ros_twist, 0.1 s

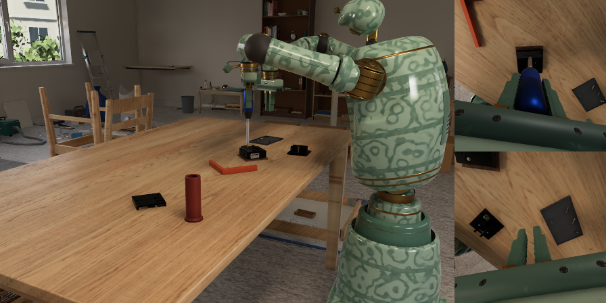R 531 -111 169, 0 0 -100, 91 -42 0, 12. L 540 92 210, 1 0 -100, 50 -86 0, 34. Base. Camera -92 1522 427, 44 -87 -25, -89 -45 0

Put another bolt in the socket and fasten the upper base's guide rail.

right_twist: {linear: {x: 0.000, y: 0.000, z: 0.000}, angular: {x: 0.00, y: 0.00, z: 0.00}}
right_gripper: {position: 0.012}
left_twist: {linear: {x: -0.005, y: 0.003, z: 0.000}, angular: {x: 0.00, y: 0.00, z: 0.00}}
left_gripper: {position: 0.000}
cmd_vel: {linear: {x: 0.000, y: 0.000}, angular: {z: 0.00}}
